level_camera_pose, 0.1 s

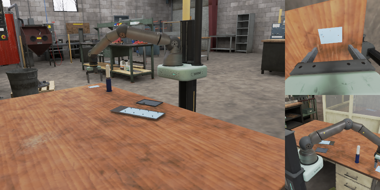R -414 392 1970, 1 100 0, 85 -1 53, 104. Base. Camera 1209, -1 26 97, 100 3 0
R397598743501600500585499553104 B500500500

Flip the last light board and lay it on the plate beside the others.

R396599743501600500585499553101
